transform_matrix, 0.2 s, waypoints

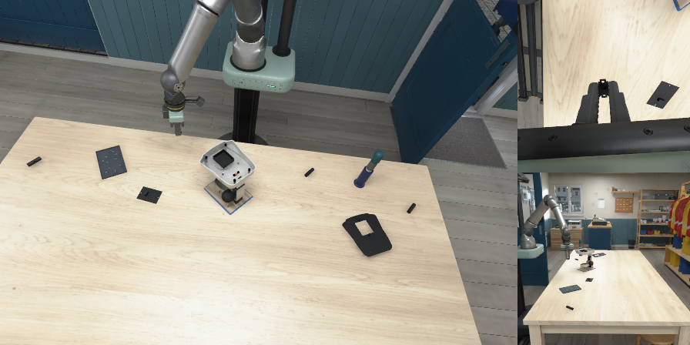R 469 -224 934, 5 -5 -100, 96 29 3, 12. Base. Camera 1217 61 1788, -57 3 -82, -7 99 9
matrix: -0.291 0.956 0.046 0.469 0.955 0.293 -0.050 -0.224 -0.061 0.030 -0.998 0.934; gripper: 0.012
base: 0.000 0.000 0.000

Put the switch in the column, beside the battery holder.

matrix: -0.565 0.823 0.059 0.481 0.821 0.568 -0.061 -0.207 -0.084 0.014 -0.996 0.955; gripper: 0.000
